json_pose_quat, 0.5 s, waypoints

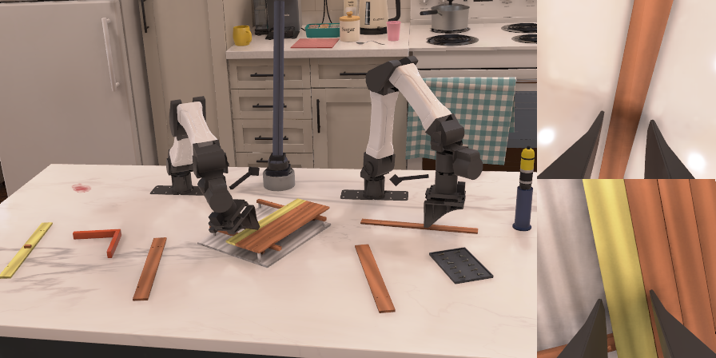R 388 -3 811, -23 33 -91, 45 87 21, 39. L 266 453 780, 9 -1 -100, -99 12 -9, 37. Camera 2036 417 1634, -90 -20 -38, -19 98 -6
{"right": {"position": [0.388, -0.003, 0.811], "rotation": [0.150, -0.214, -0.955, -0.141], "gripper": 0.039}, "left": {"position": [0.266, 0.453, 0.780], "rotation": [0.027, -0.663, 0.748, -0.033], "gripper": 0.037}}

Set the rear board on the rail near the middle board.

{"left": {"position": [0.268, 0.453, 0.775], "rotation": [0.029, -0.662, 0.748, -0.034], "gripper": 0.040}}
